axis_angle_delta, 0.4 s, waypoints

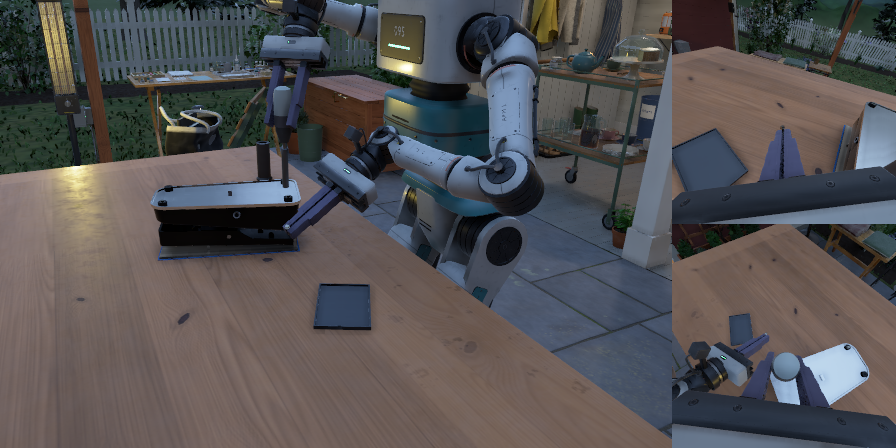R 451 95 1046, 35 37 -86, 72 -69 0, 37. L 470 212 865, 84 19 -50, 38 -87 30, 3. Base. Camera 754 1157 1282, -34 -86 -38, -93 37 0

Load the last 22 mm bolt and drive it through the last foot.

right position: 3.8 4.1 3.7; rotation: -0.73 0.67 0.11 0.3; gripper: 0.0
left position: 1.7 -4.8 3.0; rotation: 0.62 -0.59 -0.52 26.8; gripper: 0.0
base: 0.0 0.0 0.0
